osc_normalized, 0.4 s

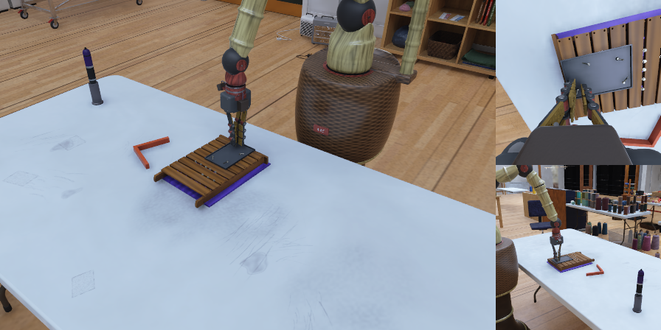R 457 -190 68, 1 0 -100, 97 -25 1, 11. Base. Camera 1427 565 828, -66 -48 -58, -59 81 0

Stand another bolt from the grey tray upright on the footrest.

[0.010, -0.008, -0.041, 0.000, 0.000, 0.000, 0.83, 0.000, 0.000, 0.000]
